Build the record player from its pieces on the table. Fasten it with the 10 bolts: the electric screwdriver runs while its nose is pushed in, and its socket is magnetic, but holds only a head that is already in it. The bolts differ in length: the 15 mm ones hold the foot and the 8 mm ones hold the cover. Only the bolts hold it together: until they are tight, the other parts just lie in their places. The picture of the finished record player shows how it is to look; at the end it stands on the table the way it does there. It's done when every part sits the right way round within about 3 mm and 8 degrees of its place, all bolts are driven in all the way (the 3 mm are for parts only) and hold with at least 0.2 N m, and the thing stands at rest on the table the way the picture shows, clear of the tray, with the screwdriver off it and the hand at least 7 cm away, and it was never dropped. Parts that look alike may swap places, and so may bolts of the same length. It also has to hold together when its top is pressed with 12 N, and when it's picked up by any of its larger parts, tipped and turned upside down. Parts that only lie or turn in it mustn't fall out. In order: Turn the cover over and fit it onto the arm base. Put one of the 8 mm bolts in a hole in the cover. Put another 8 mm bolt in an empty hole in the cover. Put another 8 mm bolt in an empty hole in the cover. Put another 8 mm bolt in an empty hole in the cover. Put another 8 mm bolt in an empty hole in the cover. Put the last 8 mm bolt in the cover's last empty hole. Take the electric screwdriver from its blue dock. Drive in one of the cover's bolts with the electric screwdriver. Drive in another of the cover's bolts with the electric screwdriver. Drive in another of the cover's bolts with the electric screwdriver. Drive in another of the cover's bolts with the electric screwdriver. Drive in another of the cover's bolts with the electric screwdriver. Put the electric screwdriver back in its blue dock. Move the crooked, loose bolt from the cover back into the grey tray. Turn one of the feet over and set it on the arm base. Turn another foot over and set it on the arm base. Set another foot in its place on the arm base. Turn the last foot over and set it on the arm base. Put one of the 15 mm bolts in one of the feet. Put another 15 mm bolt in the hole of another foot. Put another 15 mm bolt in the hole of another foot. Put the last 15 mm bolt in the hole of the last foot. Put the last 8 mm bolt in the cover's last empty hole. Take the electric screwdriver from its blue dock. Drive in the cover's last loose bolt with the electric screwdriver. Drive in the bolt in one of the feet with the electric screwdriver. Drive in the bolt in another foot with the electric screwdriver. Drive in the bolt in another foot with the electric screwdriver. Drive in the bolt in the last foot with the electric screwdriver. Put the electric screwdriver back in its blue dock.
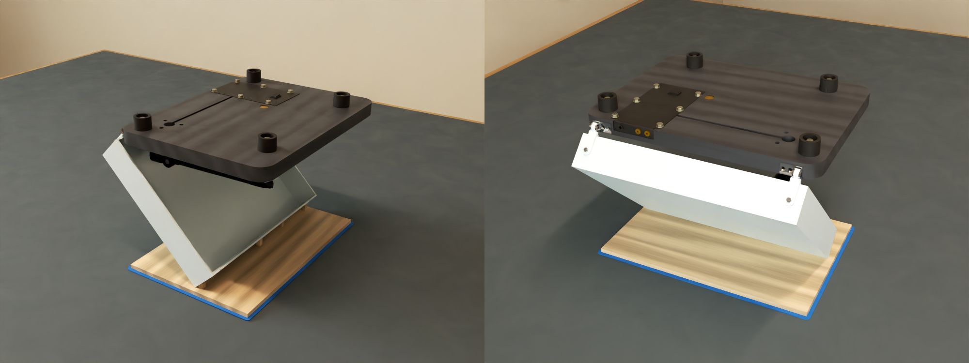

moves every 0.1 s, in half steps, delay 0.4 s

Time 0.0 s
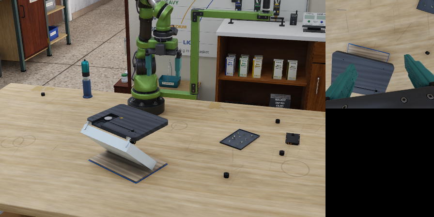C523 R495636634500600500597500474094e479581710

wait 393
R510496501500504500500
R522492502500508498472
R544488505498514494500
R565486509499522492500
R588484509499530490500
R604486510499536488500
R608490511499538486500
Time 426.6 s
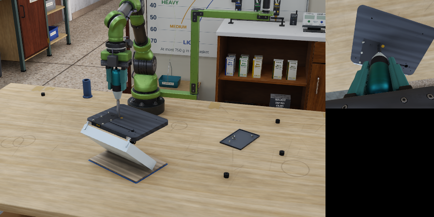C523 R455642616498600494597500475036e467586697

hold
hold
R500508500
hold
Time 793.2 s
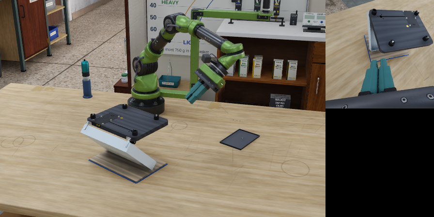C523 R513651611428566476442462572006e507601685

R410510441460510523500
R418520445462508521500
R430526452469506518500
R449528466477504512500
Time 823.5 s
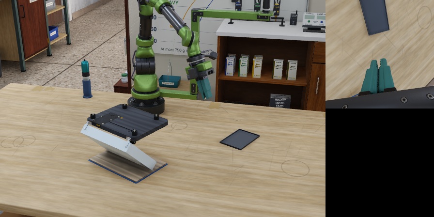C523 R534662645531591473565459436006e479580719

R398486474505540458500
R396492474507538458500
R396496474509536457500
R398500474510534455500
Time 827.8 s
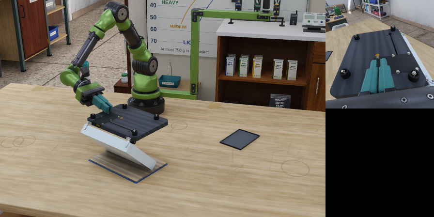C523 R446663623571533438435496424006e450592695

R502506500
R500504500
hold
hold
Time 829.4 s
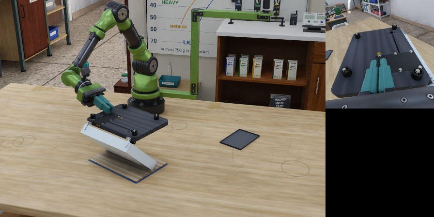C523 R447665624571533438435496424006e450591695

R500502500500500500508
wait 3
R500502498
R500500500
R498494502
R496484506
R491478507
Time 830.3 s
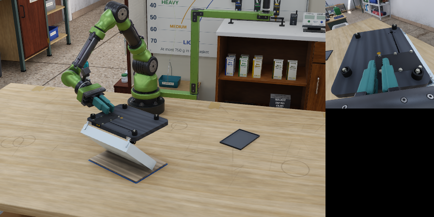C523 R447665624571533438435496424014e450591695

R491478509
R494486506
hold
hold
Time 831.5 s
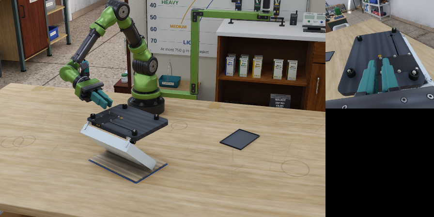C523 R446660625571533438435496424014e451590697

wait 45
R498496502
R496486504502500502500
R487472507504500506540
R472460518507500513540
R455456531512500521540
R438458543518500528540
R423466554522500530528
R415478563522500532500
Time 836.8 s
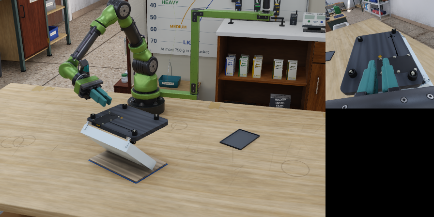C523 R444657626570536438435495424014e452588699

R414486569520498530500
R416492576518498528500
R419496580518498526500
R423498584516498523500
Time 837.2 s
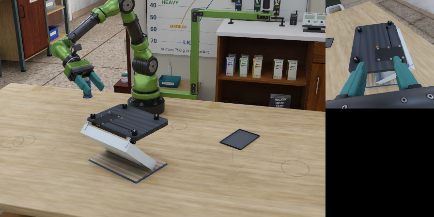C523 R432649635562555444436493423060e455585707

R429502587514498521500
R435502589515498519500
R440504594515498517500
R444504600513498517500
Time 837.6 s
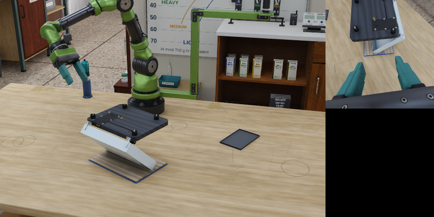C523 R413646651548574454439491421060e454584710

R448504602513498517500
R454504603513500517500
R460506603513500517500
R466504606513498517500
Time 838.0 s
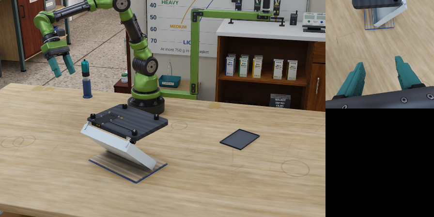C523 R399647671537585463441490420060e452584713

R473504608515498517500
R479506611515498517500
R485506609513498515500
R493506610513498517500
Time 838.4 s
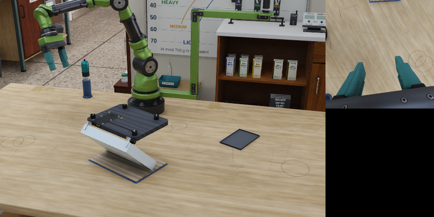C523 R389648693526592471443490418060e451584717

R499510610515498517500
R505512609517498517500
R514512607517498519500
R520512608518498522500
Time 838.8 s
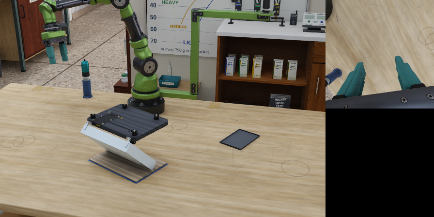C523 R384649717515597480446491417060e452583721

R526514604518498522500
R534518601520498522500
R537522593520498522500
R536524579519498520500
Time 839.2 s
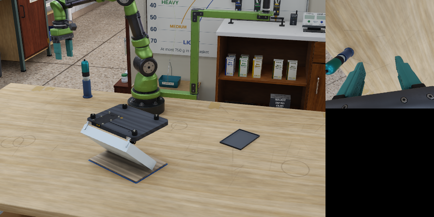C523 R385651741501600491448493415060e459581727

R529524563515498517500
R519518540511498511500
R512512523506500504500
hold
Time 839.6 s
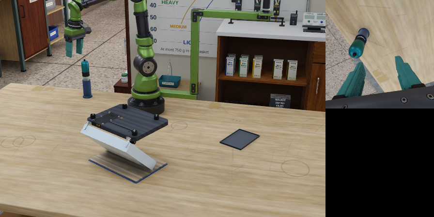C523 R392655763485599505450497413060e471579733

hold
hold
hold
R500500500
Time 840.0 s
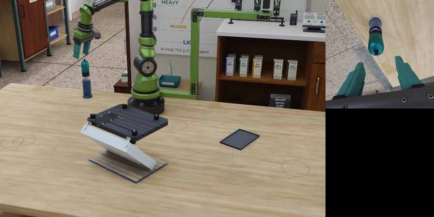C523 R397659772476596513451500413060e478579735

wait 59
R500502500
R502508498
R504518498
R506534496
R510550495
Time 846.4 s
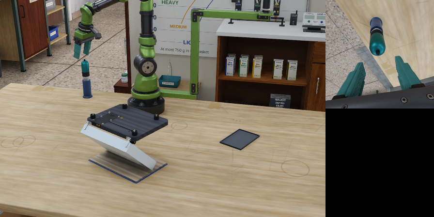C523 R397659773476596513451500413060e478579735

R510564495
R506568498
R502560498
R500548498
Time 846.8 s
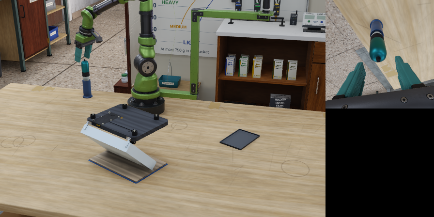C523 R398665772476596513451500413060e477579735

R500532500
R500518500
hold
R500502500
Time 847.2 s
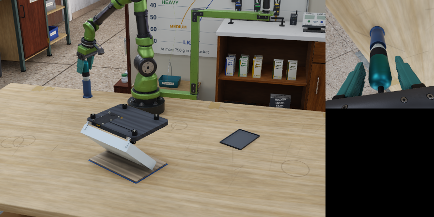C523 R399678771477596513451500413060e470579733

R500500500502500502460
R500500500502500500460
R500500500500500500460
R500500500500500500460
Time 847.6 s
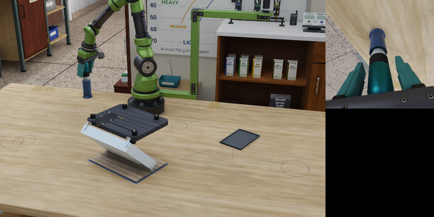C523 R399682771476596513451500413060e466579731

R500500500500500500460
R500500500500500500490
R500500500500500500490
R500500500500500500490
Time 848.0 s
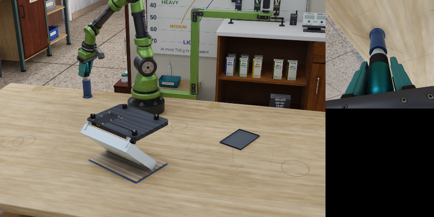C523 R399682771476596514451500413039e466579732

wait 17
R500496500
R500490500
R498478500
R498460500
R498442498
R500424500
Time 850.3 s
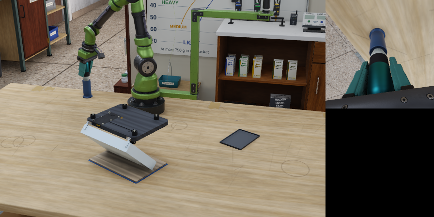C523 R399682771476596514451500413039e466579732

R502410498
R504400494500498500500
R505398484500494498500e554508522
R508402471500490498500
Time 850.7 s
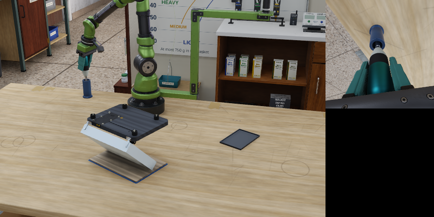C523 R399672771476596514451500413039e473579734

R514410453500482496500
R517420437498476494500
R520430421498470494500
R525442412498466494500
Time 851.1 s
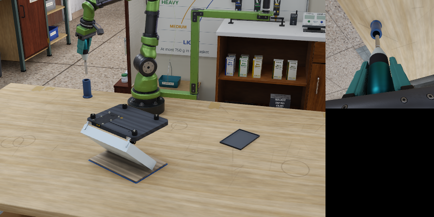C523 R400651769476596513454501411039e486580738

R530452406500464494500
R530458402500464494500
R530466398498464494500
R530476394498462494500
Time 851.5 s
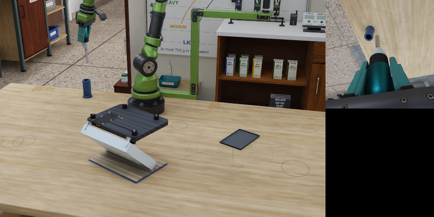C523 R404634754478597509471502404039e494582742

R533480392498462496500
R533482392498464496500
R531484392496464496500
R531490392496462498500
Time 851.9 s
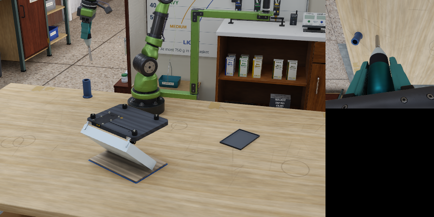C523 R411626734480598503497503400039e498584745

R530494394498462498500
R529496394498464498500
R530496394496464498500
R534496394496464500500
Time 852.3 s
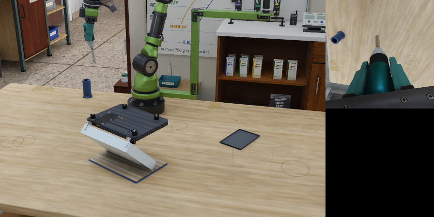C523 R417623711482598497524501403039e496584746

R534498394496464502500
R532500394496464502500
R532502394496466500500
R530506394496466502500
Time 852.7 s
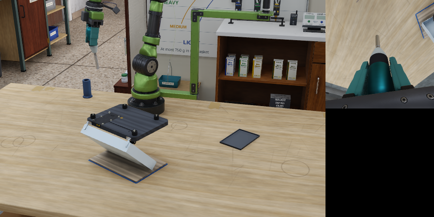C523 R424622688485598491549500413039e490582744

R530510394496464502500
R530512394496464502500
R530514394494464504500
R529516394494462506500
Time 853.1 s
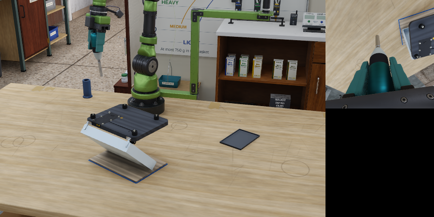C523 R431622665487598486570499428039e483580738

R528520398494464504500
R528528406496468504500
R522534420496474504500
R515536439496482504500
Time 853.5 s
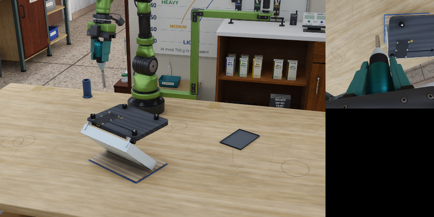C523 R438625642490597480587499450039e475579727

R509530463496490502500
R503522484
R500512496500498500500
hold
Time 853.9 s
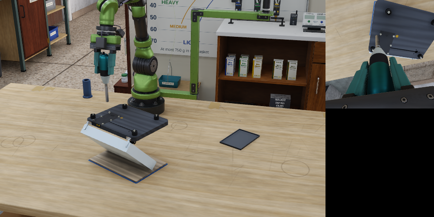C523 R444632624492597475595500470039e468581714

hold
R500498500
hold
hold
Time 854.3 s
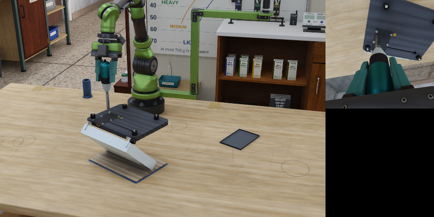C523 R445636620493596474596500473039e467581711

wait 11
R502504506
R505510514
R503510514
R501506508
R502504504
hold
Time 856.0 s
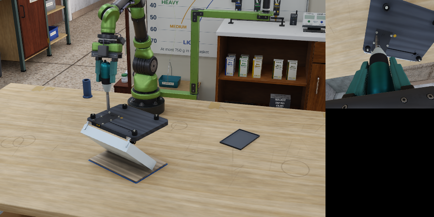C523 R445637621493596474596500473039e467581711

R500498500
hold
hold
hold
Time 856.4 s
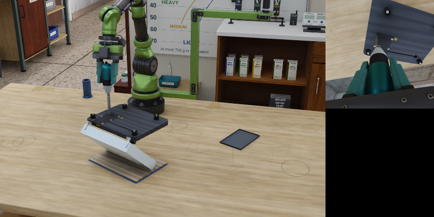C523 R445639623493596474596500473039e468581713

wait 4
R500502500
R500506500
R500508500
hold
hold
hold
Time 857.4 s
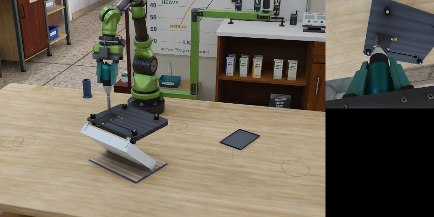C523 R445639623493596474596500473039e468581713

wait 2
R500502500
R500500500
hold
R502500502
hold
R502502502
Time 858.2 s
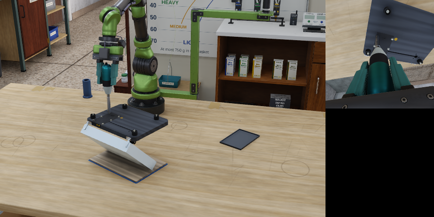C523 R445640622492596473596500473039e468581713

hold
R502504500
hold
R502504500
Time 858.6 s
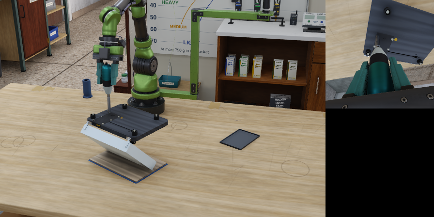C523 R445640623492596474596500473039e468581713

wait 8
R502500502
R500500500
hold
R498502498
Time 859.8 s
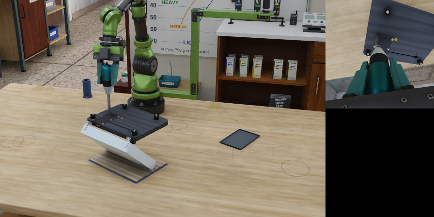C523 R446640623492596473596501473039e468581713

R500502498
R500504498
hold
R500504500
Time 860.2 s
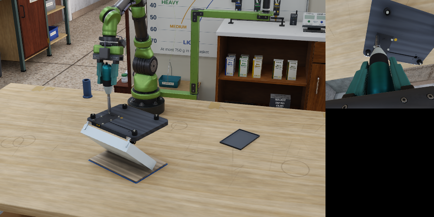C523 R446640623492596474596500473039e468581713

R500504500
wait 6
R500504500
R500506500
hold
R500506500
R500508500
hold
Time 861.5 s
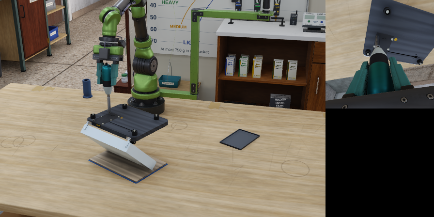C523 R445640622492596474596500473039e468581713

hold
hold
hold
hold
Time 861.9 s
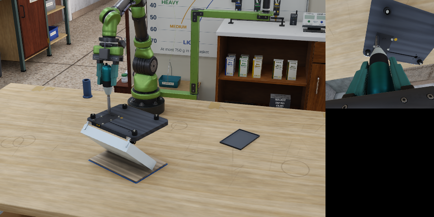C523 R445640622492596473596500473039e468581713

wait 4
R500508500
hold
R500508502
R502508500
hold
R502508500
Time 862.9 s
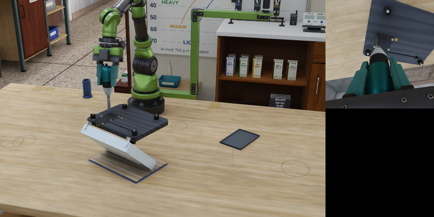C523 R445641622492596474596500473039e468581713

hold
hold
hold
hold
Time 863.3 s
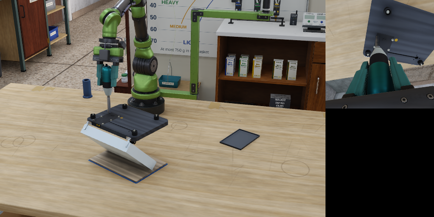C523 R445641622492596474596501473039e468581713

hold
hold
R500508500
hold
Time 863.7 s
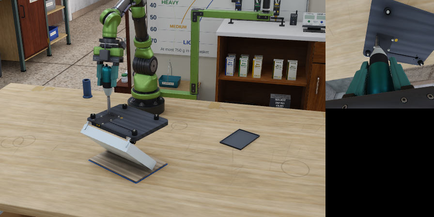C523 R445641622492596474596501473039e468581713

hold
hold
hold
hold
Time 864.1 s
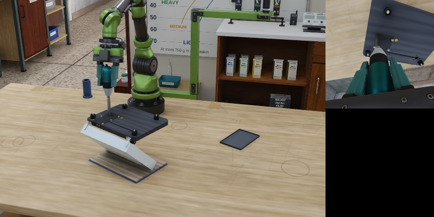C523 R445641622492596474596501473039e468581713

R502508500
hold
hold
hold
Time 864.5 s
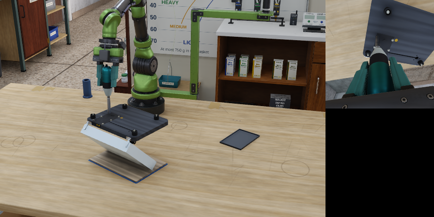C523 R445641622492596474596500473039e468581713

R500508500
hold
hold
hold
